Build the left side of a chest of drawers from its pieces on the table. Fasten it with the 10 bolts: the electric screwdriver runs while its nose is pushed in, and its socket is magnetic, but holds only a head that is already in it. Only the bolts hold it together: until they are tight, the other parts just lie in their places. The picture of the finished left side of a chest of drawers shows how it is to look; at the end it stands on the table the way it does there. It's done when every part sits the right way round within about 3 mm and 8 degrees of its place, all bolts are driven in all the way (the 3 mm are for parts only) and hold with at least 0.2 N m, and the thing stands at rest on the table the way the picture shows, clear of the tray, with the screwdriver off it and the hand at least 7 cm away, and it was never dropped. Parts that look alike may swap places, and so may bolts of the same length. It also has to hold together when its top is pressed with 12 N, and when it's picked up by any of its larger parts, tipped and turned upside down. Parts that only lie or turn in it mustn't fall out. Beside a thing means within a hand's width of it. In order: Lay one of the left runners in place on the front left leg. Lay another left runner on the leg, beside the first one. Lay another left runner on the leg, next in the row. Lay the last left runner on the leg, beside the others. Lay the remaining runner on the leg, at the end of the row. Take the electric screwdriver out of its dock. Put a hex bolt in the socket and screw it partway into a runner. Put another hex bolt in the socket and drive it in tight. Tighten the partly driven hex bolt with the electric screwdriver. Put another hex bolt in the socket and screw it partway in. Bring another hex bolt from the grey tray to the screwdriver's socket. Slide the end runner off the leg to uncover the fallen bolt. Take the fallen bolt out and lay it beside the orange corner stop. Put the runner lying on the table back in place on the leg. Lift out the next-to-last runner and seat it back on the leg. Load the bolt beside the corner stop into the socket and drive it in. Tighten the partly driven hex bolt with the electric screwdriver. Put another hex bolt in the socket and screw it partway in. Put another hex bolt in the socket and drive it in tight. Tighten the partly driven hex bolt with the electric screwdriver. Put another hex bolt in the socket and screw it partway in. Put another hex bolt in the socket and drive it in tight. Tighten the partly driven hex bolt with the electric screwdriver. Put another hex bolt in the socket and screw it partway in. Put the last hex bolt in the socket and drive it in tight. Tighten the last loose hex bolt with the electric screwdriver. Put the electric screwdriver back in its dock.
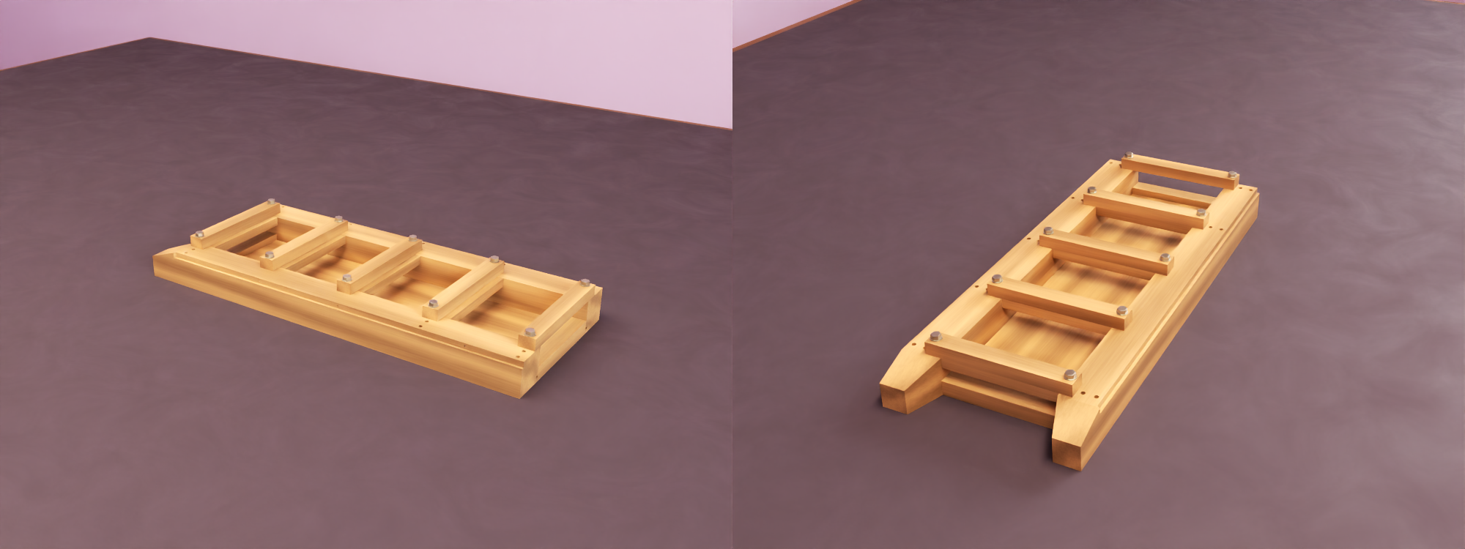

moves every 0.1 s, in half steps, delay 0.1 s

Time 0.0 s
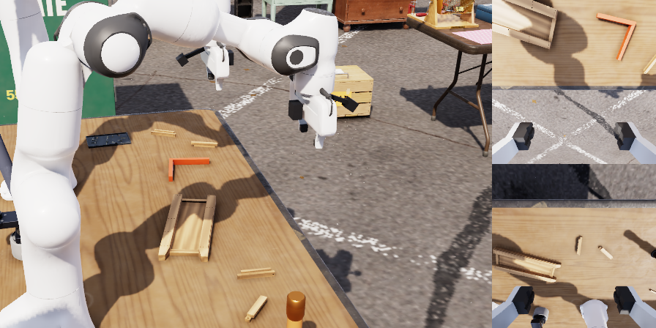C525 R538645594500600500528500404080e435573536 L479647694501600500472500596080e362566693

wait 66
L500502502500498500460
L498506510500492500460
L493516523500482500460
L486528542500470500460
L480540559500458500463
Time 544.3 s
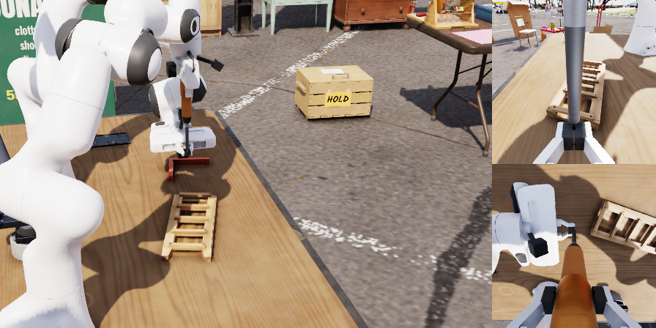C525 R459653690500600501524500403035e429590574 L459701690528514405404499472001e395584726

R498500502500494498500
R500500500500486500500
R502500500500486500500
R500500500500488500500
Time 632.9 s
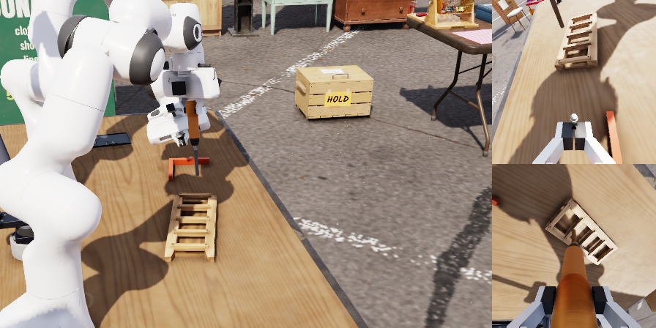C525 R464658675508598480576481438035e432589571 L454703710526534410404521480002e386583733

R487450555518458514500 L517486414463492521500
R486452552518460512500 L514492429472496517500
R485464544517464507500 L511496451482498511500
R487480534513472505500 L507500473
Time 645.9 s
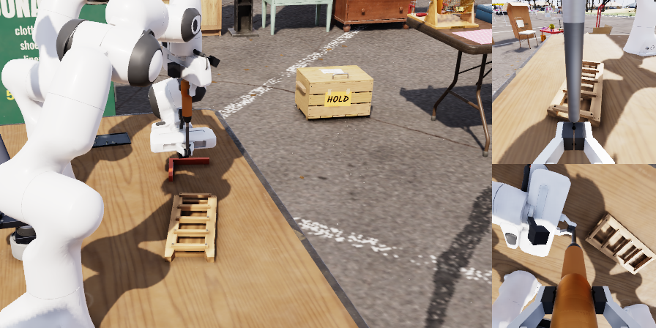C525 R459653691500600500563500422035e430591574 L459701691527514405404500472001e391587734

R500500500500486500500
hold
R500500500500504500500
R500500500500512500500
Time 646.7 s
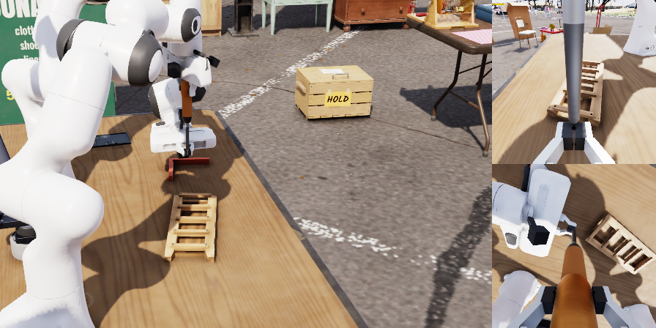C525 R459653691500600500560500420035e430591574 L459701691527514405404500472002e391587734

hold
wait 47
R500502500500498500500
R500502500500494500500
R500502500500490500500
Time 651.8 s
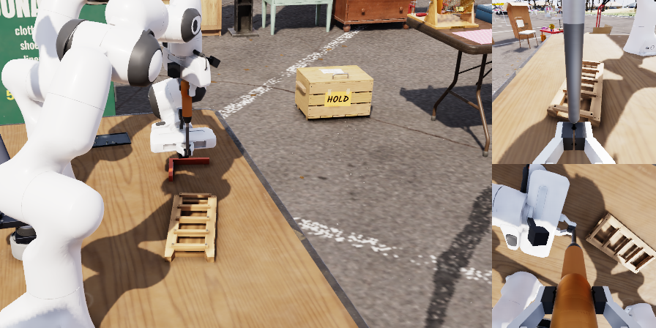C525 R459653691500600500560500420035e430591574 L459701691528514405404500472002e391587734

R500502500500488500500
R500502500500494500500
R500502500500504500500
R500502500500510500500
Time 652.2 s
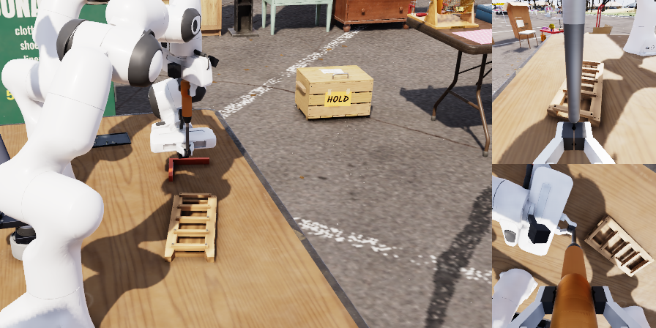C525 R459653691500600500564500423035e430591574 L459701691528514405404500472002e391587734

R500502500500512500500
R502502500500512500500
R500502500500508500500
hold
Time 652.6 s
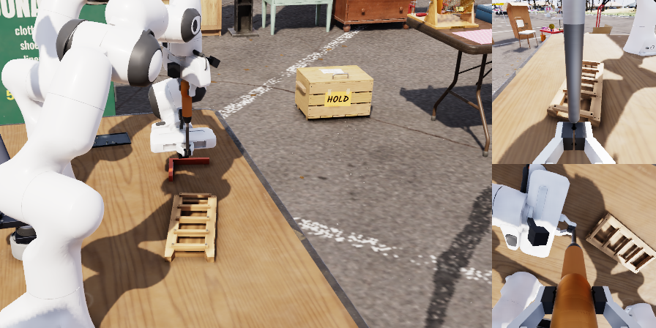C525 R459653691500600500558500418035e430591574 L459701691527514405404499472002e391587734

R500502500500494498500
R500502500500490500500
hold
hold
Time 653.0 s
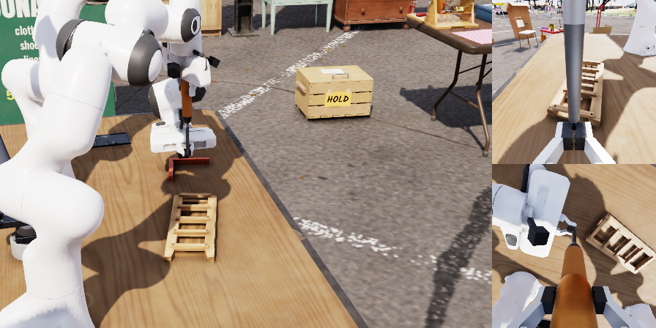C525 R459653691500600500561500421035e430591574 L459701691528514405404499472002e391587734

hold
hold
Re491498502
hold
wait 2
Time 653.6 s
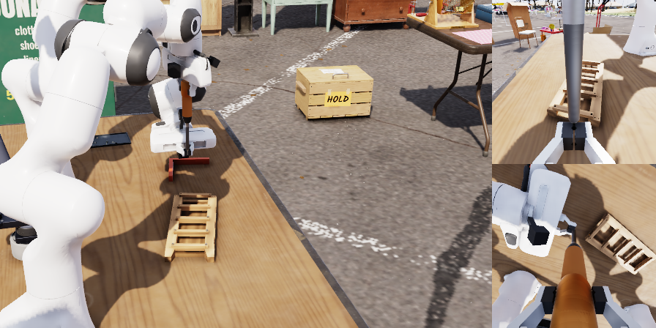C525 R459653691500600500561500421035e429591575 L459701691527514405404500472002e391587734

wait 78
R500502500500502500500
R500502500500506500500
R500502500500508500500
R500502500500508500500
R500502500500506500500
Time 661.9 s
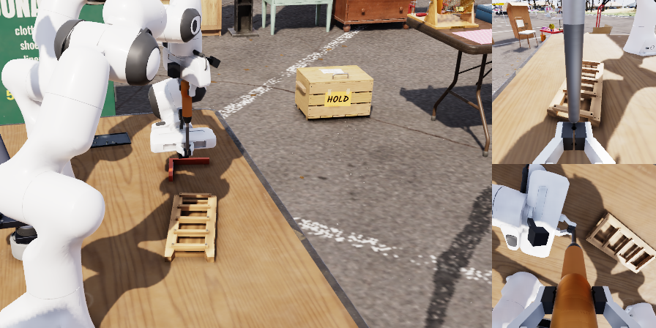C525 R459653691500600500558500418035e429591575 L459701691527514405404500472002e391587734

R500502500500506500500
R500502500500508500500
R500502500500508500500
R500502500500506500500
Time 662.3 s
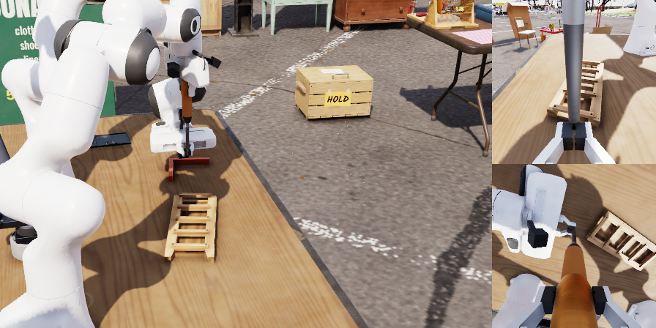C525 R459653691500600500553500415035e429591575 L459701691527514405404500472002e391587734

R500502500500506500500
R500502500500508500500
R500502500500508500500
R500502500500506500500
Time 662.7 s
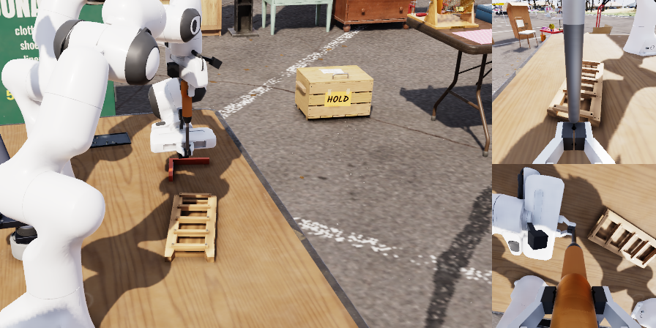C525 R459653691500600500549500413035e428591575 L459701691527514405404500472001e391587734

R500502500500506500500
R500502500500508500500
R500502500500508500500
R500502500500502500500
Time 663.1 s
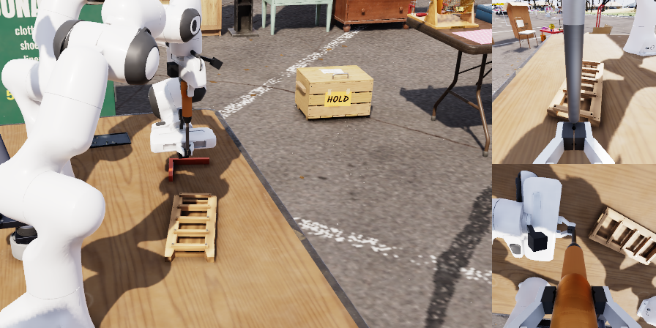C525 R459653691500600500544500410035e428591575 L459701691527514405404500472001e391587734

R500502500500494500500
R500502500500492500500
R500502500500492500500
R500502500500494500500
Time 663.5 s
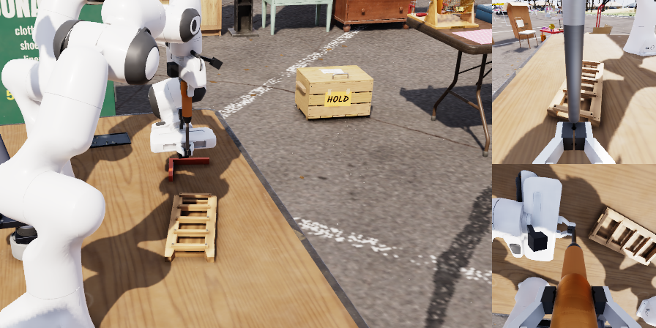C525 R459653691500600500547500412035e428591575 L459701691528514405404500472002e391587734

hold
hold
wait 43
L500500500498500500514
L500500500498500500506
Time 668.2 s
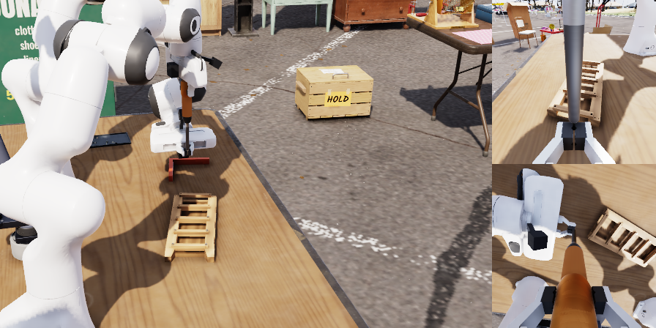C525 R459653691500600500549500413035e428591575 L459701691527513405404500472006e391587734

L498500500
hold
hold
hold
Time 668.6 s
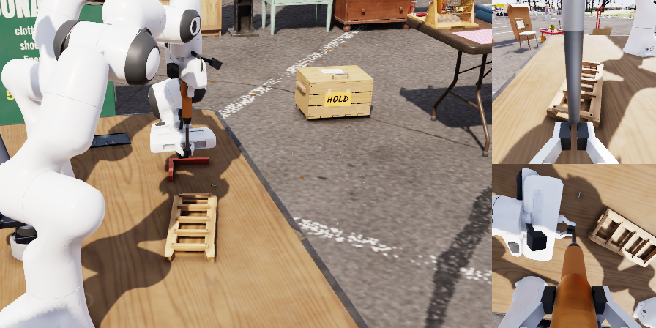C525 R459654691500600500549500413035e428591575 L459701691528513405404499472006e391587735

hold
hold
hold
hold
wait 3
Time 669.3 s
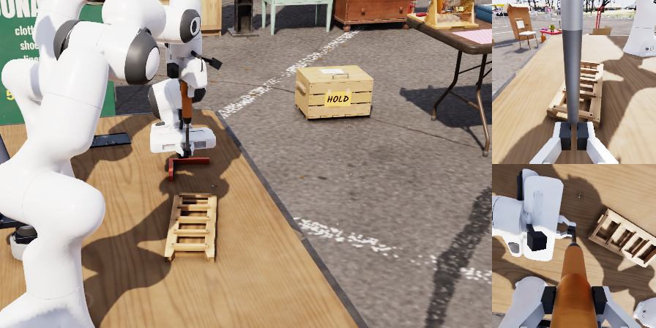C525 R459654691500600500549500413035e428591575 L459701691527513405404499472006e391587735

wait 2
R500496500
R500494500
R500492500
R500492500
hold
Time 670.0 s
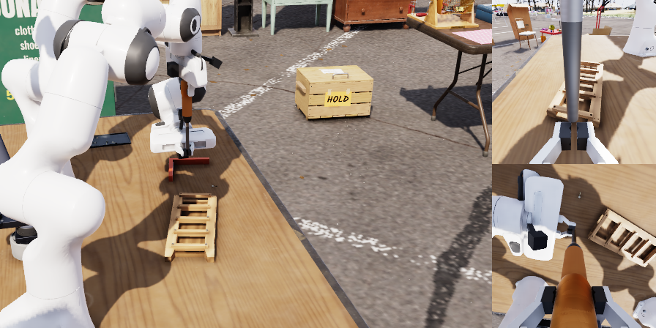C525 R459653691500600500549500413035e428591575 L459701691527513405404499472006e391587735

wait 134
R500498498 L500500502
R502498488500498500500 L499500506
R507498473 L498502512502500500500
R513498454500496500500 L499504518507502495500
